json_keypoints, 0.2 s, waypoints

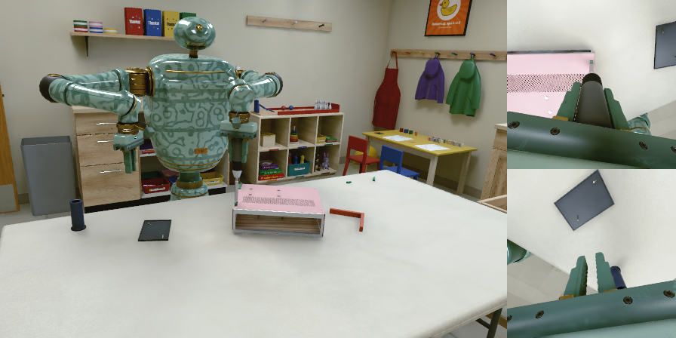R 400 -340 217, 0 0 -100, 77 -64 0, 14. L 557 -26 263, 1 -1 -100, -71 -70 0, 33. Base. Camera 1627 -563 600, -83 47 -30, 48 88 4
{"right": {"points": [400.0, -340.4, 336.8, 387.2, -329.0, 216.8, 413.6, -351.0, 216.8]}, "left": {"points": [555.8, -25.4, 382.9, 538.2, -45.1, 262.9, 575.6, -7.9, 263.0]}, "base": [0.0, 0.0, 0.000]}

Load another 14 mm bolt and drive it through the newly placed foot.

{"right": {"points": [399.7, -340.4, 336.9, 386.9, -329.0, 216.9, 413.3, -351.0, 216.9]}, "left": {"points": [555.2, -26.2, 380.6, 549.4, -34.3, 260.6, 563.6, -20.1, 260.6]}}
